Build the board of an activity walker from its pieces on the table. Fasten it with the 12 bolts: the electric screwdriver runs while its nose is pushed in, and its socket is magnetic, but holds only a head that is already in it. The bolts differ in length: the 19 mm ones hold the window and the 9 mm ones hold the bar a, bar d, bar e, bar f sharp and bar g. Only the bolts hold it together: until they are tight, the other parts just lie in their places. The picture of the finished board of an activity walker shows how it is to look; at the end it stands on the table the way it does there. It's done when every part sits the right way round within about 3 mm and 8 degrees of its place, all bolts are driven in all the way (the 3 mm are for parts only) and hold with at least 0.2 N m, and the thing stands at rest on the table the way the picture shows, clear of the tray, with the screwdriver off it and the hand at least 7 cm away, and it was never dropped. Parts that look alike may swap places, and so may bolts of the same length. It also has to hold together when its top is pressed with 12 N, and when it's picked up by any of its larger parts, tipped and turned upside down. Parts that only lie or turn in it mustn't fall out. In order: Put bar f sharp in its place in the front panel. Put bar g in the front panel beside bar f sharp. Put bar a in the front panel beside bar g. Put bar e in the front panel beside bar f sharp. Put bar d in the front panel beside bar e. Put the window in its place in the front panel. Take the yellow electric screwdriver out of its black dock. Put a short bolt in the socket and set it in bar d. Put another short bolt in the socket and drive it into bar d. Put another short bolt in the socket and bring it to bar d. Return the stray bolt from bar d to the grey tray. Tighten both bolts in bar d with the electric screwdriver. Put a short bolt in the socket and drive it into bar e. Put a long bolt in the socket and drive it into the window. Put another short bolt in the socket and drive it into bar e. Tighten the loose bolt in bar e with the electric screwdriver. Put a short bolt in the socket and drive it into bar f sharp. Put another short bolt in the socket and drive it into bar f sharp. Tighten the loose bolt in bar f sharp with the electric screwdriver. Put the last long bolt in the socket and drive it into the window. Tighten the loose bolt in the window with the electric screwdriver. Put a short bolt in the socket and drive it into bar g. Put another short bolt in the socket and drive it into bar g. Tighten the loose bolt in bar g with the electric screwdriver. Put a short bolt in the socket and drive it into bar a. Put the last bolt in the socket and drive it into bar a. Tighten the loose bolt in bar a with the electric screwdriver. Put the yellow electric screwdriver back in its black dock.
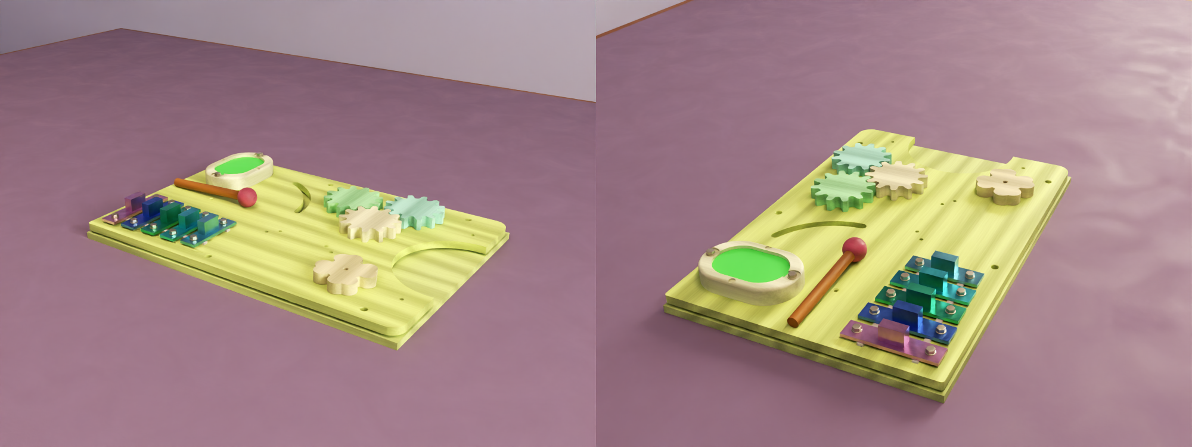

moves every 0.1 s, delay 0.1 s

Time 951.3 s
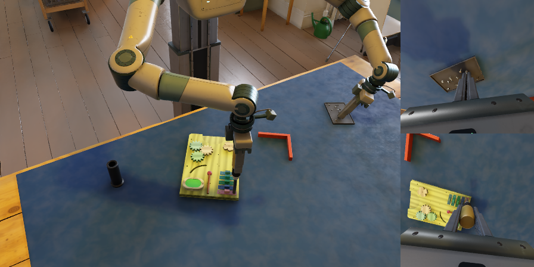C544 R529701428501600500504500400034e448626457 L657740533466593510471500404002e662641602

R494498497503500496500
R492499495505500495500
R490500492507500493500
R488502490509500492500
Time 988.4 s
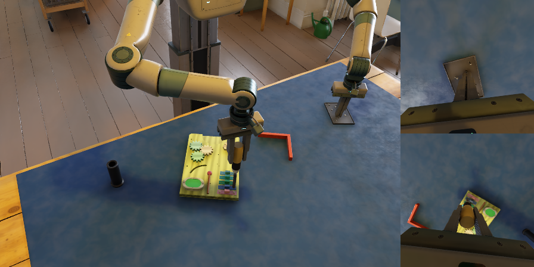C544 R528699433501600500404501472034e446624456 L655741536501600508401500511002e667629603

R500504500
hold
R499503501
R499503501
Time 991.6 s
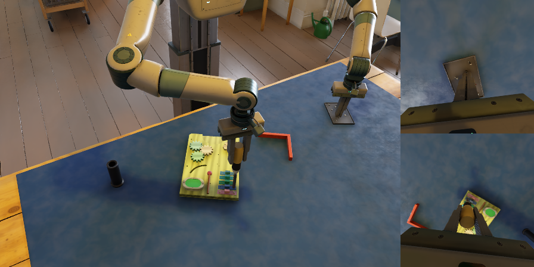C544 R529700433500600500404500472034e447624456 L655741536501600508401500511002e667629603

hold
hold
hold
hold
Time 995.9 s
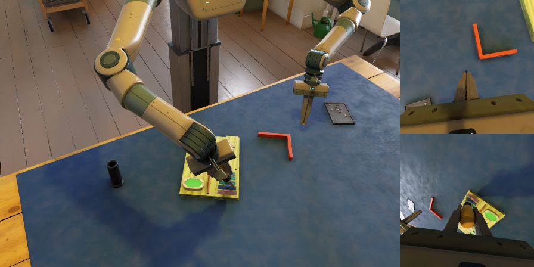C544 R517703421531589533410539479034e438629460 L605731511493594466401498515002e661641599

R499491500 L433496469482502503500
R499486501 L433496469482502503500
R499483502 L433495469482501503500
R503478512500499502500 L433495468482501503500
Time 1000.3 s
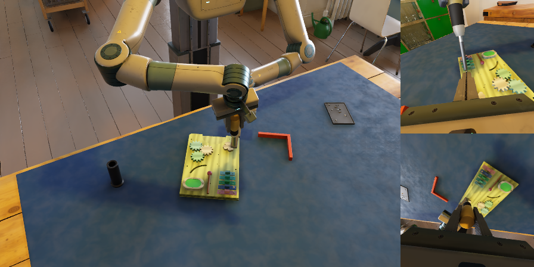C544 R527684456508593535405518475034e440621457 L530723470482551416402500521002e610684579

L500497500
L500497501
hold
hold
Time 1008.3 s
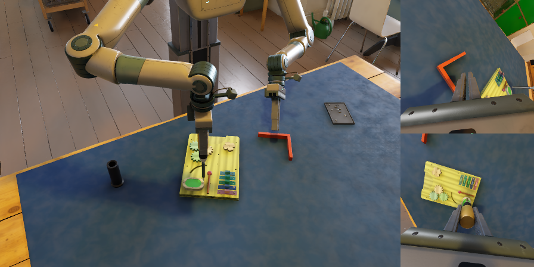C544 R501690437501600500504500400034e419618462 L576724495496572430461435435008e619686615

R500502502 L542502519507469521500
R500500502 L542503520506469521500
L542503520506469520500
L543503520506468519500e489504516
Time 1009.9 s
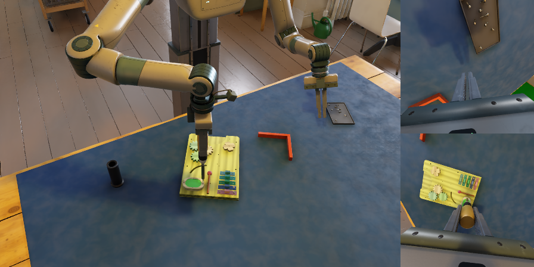C544 R501691437501600500504500400034e419619463 L630728519515589456595474481008e605691629

L542501519500463511500
L542502519500463510500
L542501519500463510500
L543501520500463509500
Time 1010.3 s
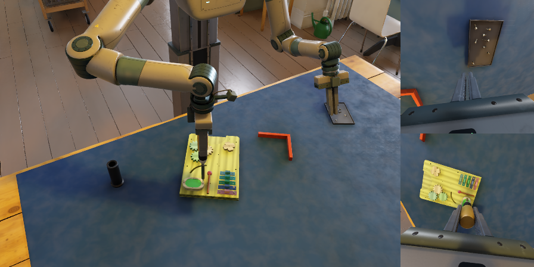C544 R501691437501600500504500400034e419619463 L644728524520591463597487521008e600693625

L543502519499463508500
L543504520498463507500
L539509518498466506500
L534514516498471505500
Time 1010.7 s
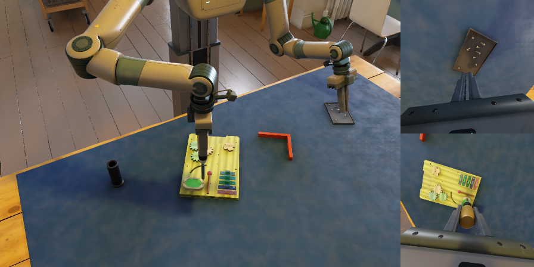C544 R501691437501600500504500400034e419619463 L658729530524593471581497558008e598695618

L524518512499479503500
L514519508
L506514505
hold
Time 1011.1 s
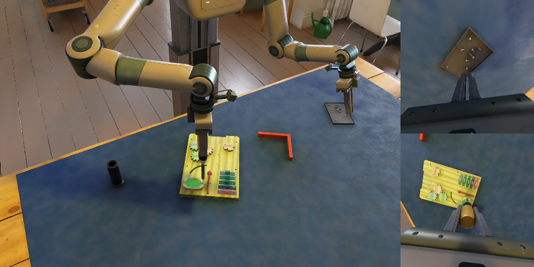C544 R501691437501600500504500400034e419619463 L665735534526593476566501575008e596695613

hold
hold
hold
hold
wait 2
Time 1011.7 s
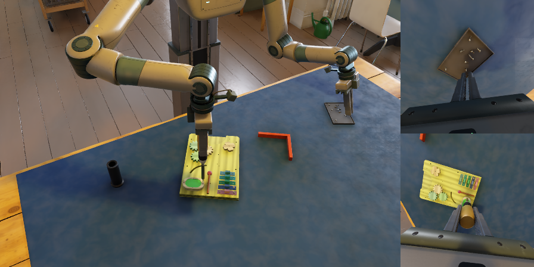C544 R501691437501600500504500400034e419619463 L666737534527593476566500575008e595695614

hold
hold
hold
hold
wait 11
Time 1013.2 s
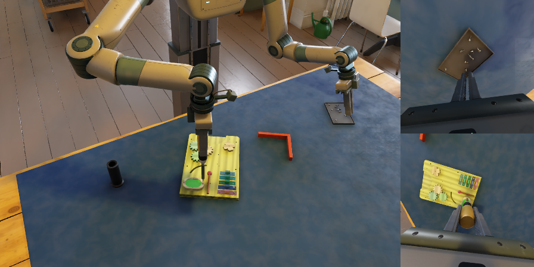C544 R501691437501600500504500400034e419619463 L666736534527593476566500575008e595695614

hold
L500500501
R500498501 L500501500500498500500
L500503498500496500500
R500499501 L500504498500496500500
L501505498500497500500
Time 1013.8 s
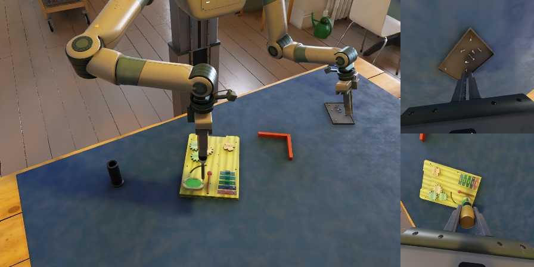C544 R501691437501600500504500400034e419619463 L666737534527593477564500577008e595696613

R500500501 L501505500
R500500501 L501505501
L500504501
R500500501 L500503501
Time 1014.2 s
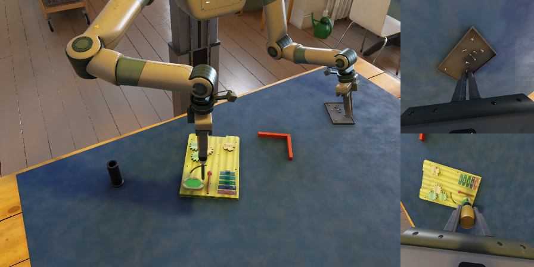C544 R501692437501600500504500400034e419619463 L666739533528593477563500578008e594696612

hold
L500501501
R500498501 L500502501
hold
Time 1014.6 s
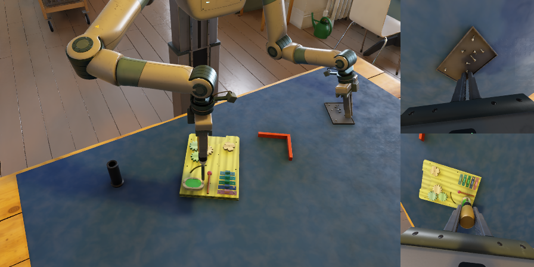C544 R501692437501600500504500400034e419620463 L666740533528593477563500578008e594696612

L500502501
L500502501
L500499501
hold
hold
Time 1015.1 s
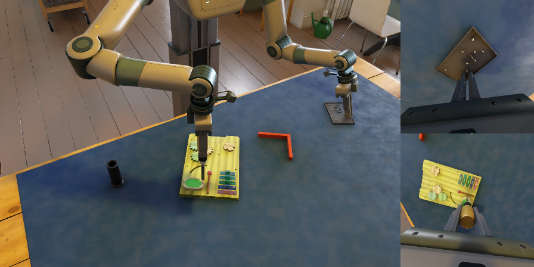C544 R501692437501600500504500400034e419620463 L666740533528593477563500578008e594696612

hold
hold
hold
L500500501500500500503
L500500501500500500503
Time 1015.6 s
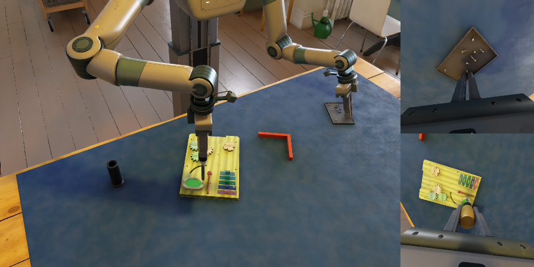C544 R501692437501600500504500400034e419620463 L666740533528593477563500578008e594696612

L500500501500500500495
hold
L500499501500500501495
hold
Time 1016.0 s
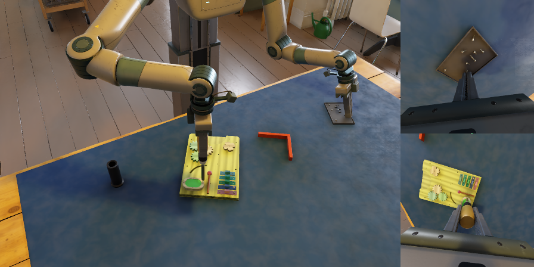C544 R501692437501600500504500400034e419620463 L666740533528593478563500578002e594696612

hold
hold
hold
hold
hold
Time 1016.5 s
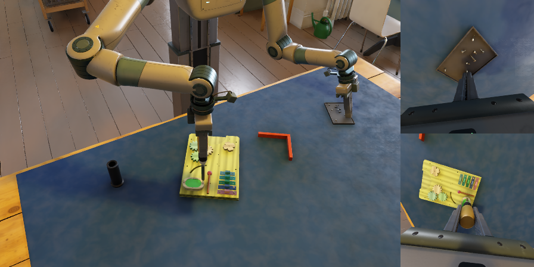C544 R501692437501600500504500400034e419620463 L666740533527594478563500578002e594696612

L500500501
hold
hold
hold
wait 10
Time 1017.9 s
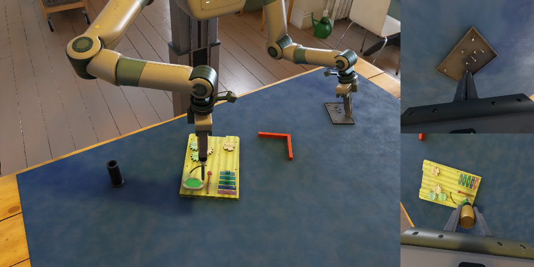C544 R501692437501600500504500400034e419620463 L666740533527594478563500578002e594696612

hold
R500499501
R499499501
R499500501
R499500501
R499501501
hold
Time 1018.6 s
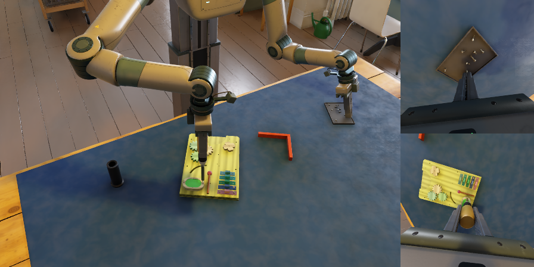C544 R501693437501600500504500400034e419620463 L666740533527594478563500578002e594696612

R500500501
R500500501
R501500502
hold
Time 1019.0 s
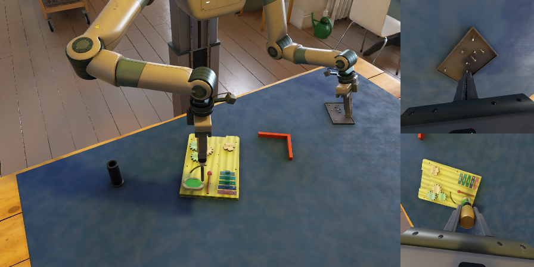C544 R501693436501600500504500400034e419620463 L666740533527594478563500578002e594696612

R500498502
hold
hold
R501498501
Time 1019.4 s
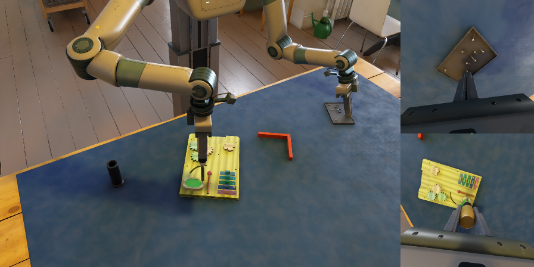C544 R501694437501600500504500400034e419620463 L666740533527594478563500578002e594696612

R500498502
hold
hold
R500498501
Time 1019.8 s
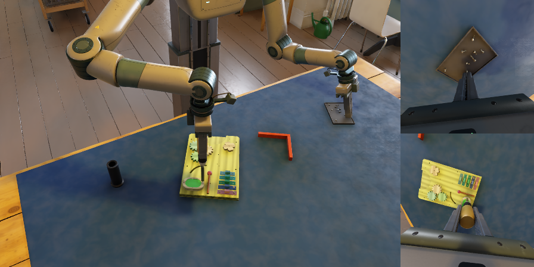C544 R501694437501600500504500400034e419620463 L666740533527594478563500578002e594696612

R501498501
hold
hold
R500498501
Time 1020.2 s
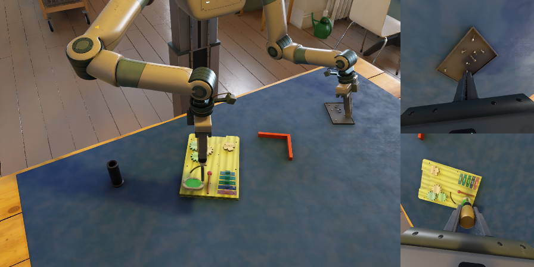C544 R501694437501600500504500400034e419620463 L666740533527594478563500578002e594696612

hold
R500499500
R500499501
R501499502
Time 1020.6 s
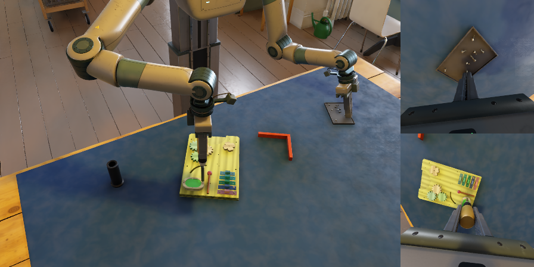C544 R501694437501600500504500400034e419620463 L666740533527594478563500578002e594696612

R500498502
R500498501
hold
R500498501
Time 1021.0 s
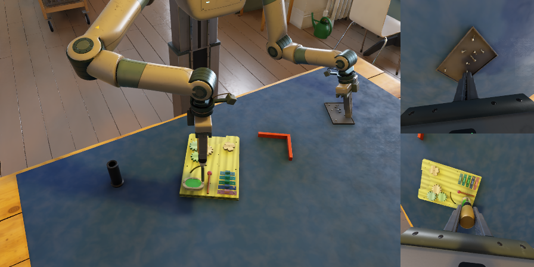C544 R501694437501600500504500400034e419620463 L666740533527594478563500578002e594696612

R501499502
R501501502
R500502502
R500502501
R500502501
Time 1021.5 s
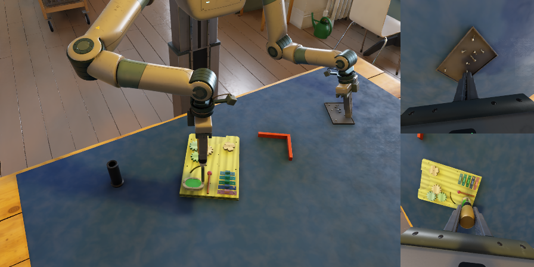C544 R501695437501600500504500400034e420621463 L666740533527594478563500578002e594696612

R500502501
R500502501
hold
R500500501
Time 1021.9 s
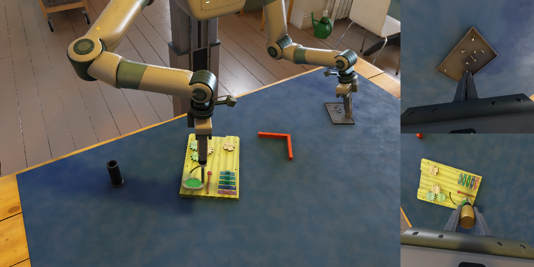C544 R501696437501600500504500400034e420621463 L666740533527594478563500578002e594696612

R500499502
R500499502
R499499501
R500499501
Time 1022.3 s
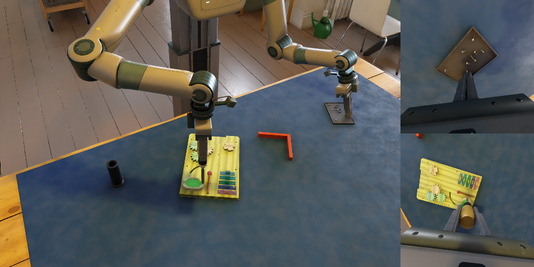C544 R501697437501600500504500400034e420622463 L666740533527594478563500578002e594696612

hold
R500499502
hold
hold
